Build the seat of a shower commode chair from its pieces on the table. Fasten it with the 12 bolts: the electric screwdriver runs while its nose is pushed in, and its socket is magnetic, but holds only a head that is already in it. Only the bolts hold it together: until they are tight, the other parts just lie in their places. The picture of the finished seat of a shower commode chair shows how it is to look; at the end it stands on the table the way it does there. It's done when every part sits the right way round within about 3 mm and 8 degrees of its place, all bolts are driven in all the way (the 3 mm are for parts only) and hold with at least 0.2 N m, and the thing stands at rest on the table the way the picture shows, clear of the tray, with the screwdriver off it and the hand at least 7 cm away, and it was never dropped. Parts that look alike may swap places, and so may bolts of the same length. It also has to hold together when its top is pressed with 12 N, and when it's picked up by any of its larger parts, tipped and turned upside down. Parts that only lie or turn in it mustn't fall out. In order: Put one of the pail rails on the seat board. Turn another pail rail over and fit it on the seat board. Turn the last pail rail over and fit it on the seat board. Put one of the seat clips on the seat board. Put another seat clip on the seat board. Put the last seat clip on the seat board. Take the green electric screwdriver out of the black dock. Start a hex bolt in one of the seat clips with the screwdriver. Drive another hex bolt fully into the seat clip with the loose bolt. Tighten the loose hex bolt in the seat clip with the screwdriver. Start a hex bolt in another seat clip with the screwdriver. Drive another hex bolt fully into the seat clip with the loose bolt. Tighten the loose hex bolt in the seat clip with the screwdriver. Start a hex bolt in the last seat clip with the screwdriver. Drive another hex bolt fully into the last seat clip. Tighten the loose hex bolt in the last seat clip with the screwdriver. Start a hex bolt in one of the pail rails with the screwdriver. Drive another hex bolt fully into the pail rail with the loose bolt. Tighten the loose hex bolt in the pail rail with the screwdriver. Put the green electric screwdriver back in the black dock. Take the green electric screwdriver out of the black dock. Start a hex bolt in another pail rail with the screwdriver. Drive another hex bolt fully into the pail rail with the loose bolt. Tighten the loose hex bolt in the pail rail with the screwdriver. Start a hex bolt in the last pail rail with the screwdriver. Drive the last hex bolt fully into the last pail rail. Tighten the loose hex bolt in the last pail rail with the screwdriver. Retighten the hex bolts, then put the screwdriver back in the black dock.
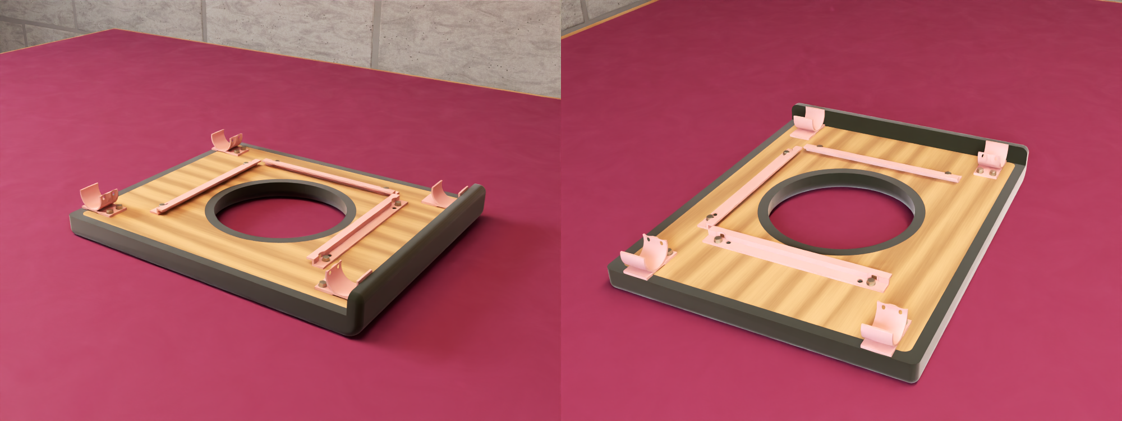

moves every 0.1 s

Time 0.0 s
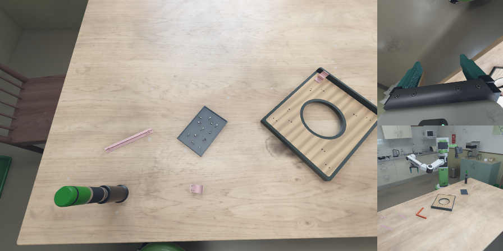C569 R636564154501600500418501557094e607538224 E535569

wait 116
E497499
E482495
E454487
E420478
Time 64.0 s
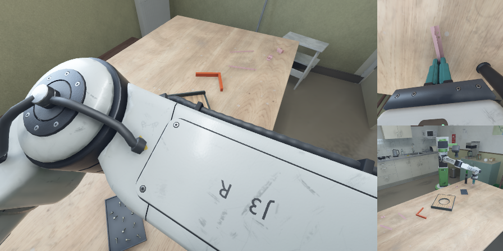C552 R432619219500600500600500495006e479528278 E475552

R509482529500480500500
R513490541500472500500
R517495549500466500500
R518498553500463500500
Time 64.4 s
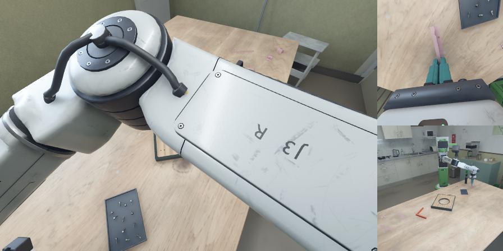C552 R437614235500600499594500533006e488524290 E475552

R517498554500462500500
R517499554500462499500
R518499554500462499500
R517500553500462500500
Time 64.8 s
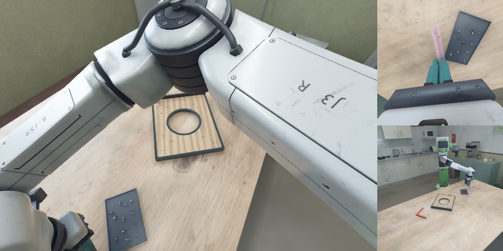C552 R444613258501600499563500578006e504522304 E475552

R516501554501462500500
R516501553501463500500
R516500553500463500500
R517500553500462500500
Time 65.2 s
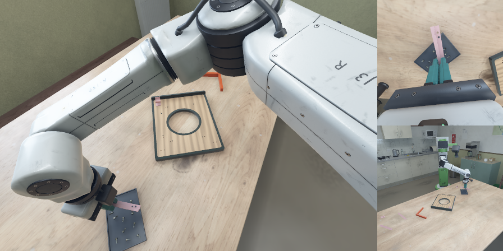C552 R451614280501600499513501599006e519522312 E475552

R517500553500462500500
R518500553500462500500
R519499553500462500500
R519499553500462500500
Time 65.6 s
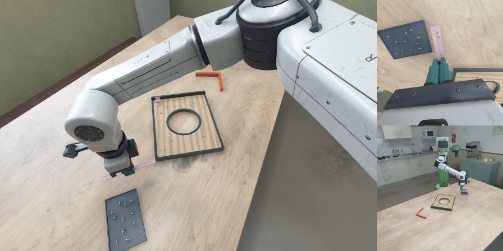C552 R459614303501600499458501591006e533523317 E475552

R518499553501462500500
R517499553501462500500
R517499553500462500500
R517500554500462500500
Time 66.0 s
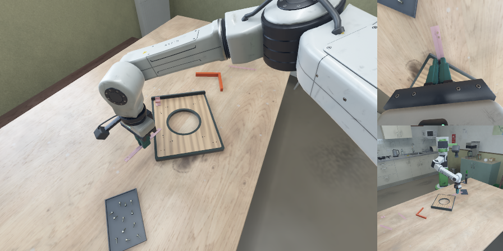C552 R466613326501600500417501555006e543526319 E475552

R517500554500462500500
R516499553500463500500
R515500550501465500500
R512505541501470500500
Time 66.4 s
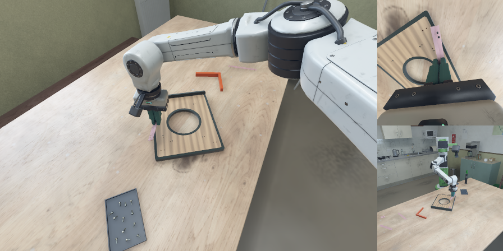C552 R473613348500600500400500505006e546530319 E475552

R509510530501478500500
R505514515500488500500
R502515505500495500500
R500510500
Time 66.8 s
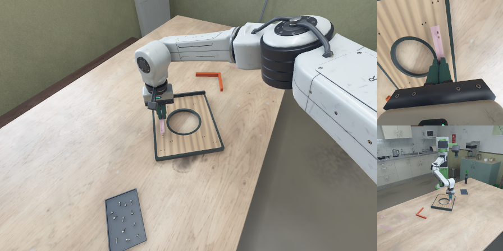C553 R476624352500600499401500484006e545541314 E475552

R500504500501499500500
hold
hold
hold
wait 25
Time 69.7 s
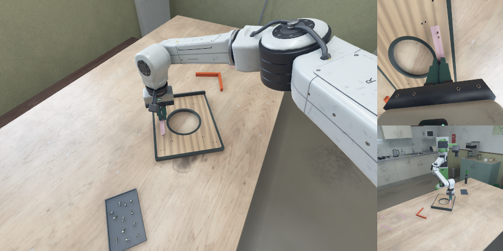C552 R476620356500600500401500483006e545536318 E475552

R500502500
R499506500
R499511500
R500513500
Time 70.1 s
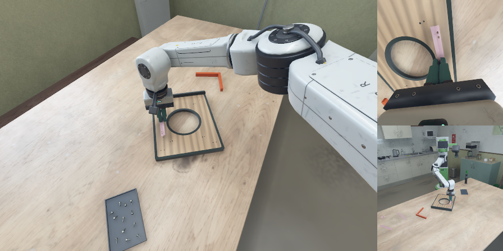C552 R475623356500600500401500483006e544537318 E475552

R500513500
R500511500
R500508500
R501505500
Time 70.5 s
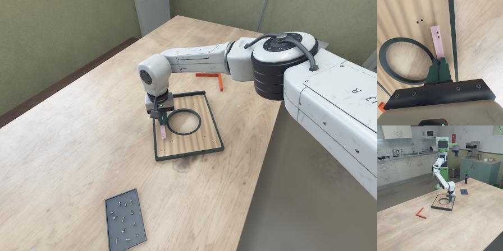C553 R476633352500600500401500483006e543546313 E475552

hold
hold
R500501500
hold
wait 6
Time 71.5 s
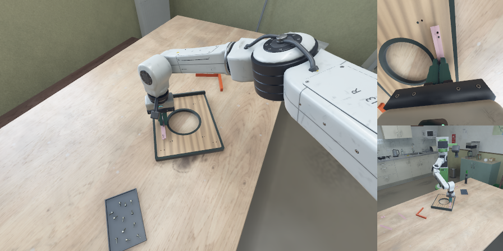C552 R476628356500600500401500483006e543541318 E475552

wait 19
R500500500500500500507
hold
hold
hold
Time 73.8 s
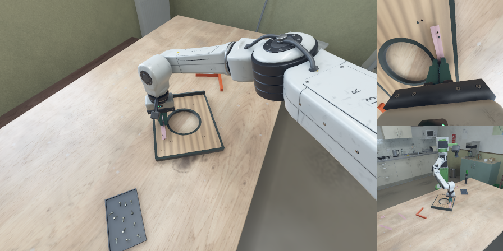C552 R476628356500600500401500483011e543541318 E475552

hold
hold
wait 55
R500495500
R500487500
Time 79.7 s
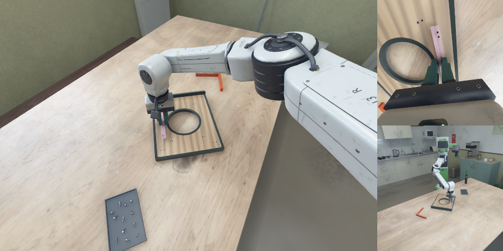C553 R476632352500600500401500483013e543546313 E475552

R499475500
R499465500
R500467500
R500477500
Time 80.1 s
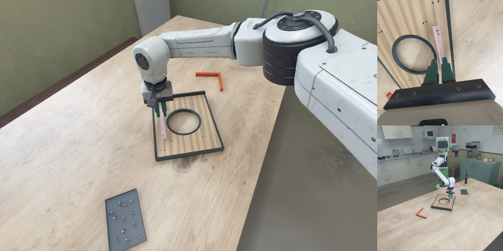C552 R475614356500600500401500483013e545533319 E475552

R500489500
R500495500
hold
hold
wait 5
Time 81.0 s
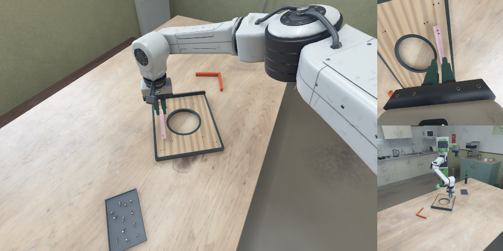C552 R475612356500600500401500483013e546531319 E475552

B501498501
B502493503
B504488505
B507483508
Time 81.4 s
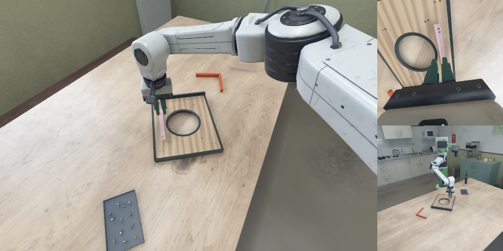C553 R476618353500600500401500483013e546537315 E475552

B509478510
B510474512
B511469514
B514464517
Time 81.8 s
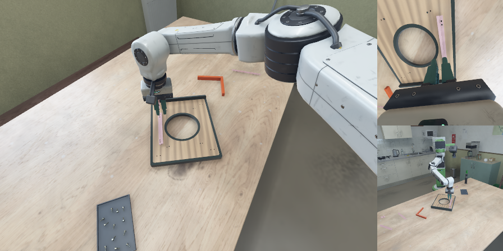C553 R474616356500600500402500482013e544535318 E475552

B516459519
B517455520
B518452522
R500500500 B520449524
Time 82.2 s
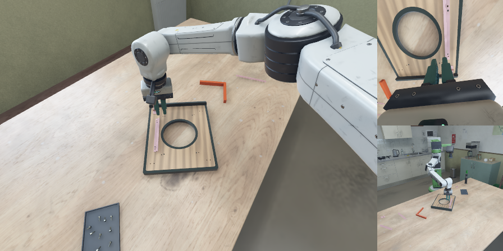C552 R477613356500600500402500482013e547531318 E475552

B522445525
B523442526
B524439528
B525437529
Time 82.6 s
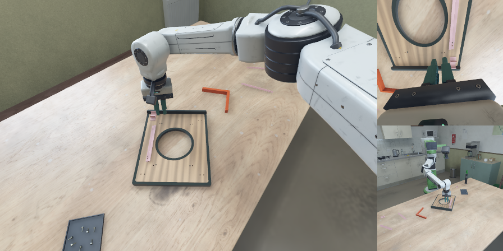C552 R479615358500600500402500480013e549534320 E475552

B526436529
B526434530
B526433531
B527432531
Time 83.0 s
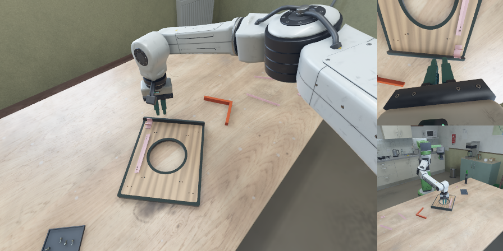C552 R476616358500600500402500481013e546535320 E475552

B527432531
B527432531
B527433531
B527434531
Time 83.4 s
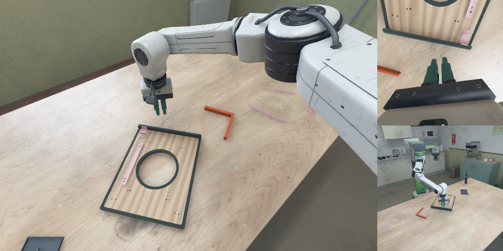C552 R476616357500600500402500481013e546534318 E475552

B526435530
B525436529
B524438528
B524441527
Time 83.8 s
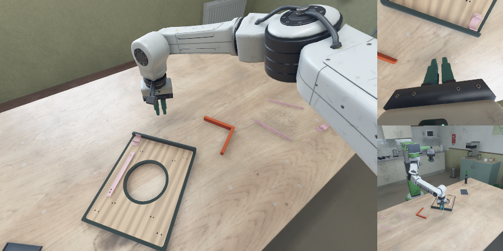C552 R474615357500600500402500481013e544533318 E475552

B523444526
B521447525
B519450523
B518453521
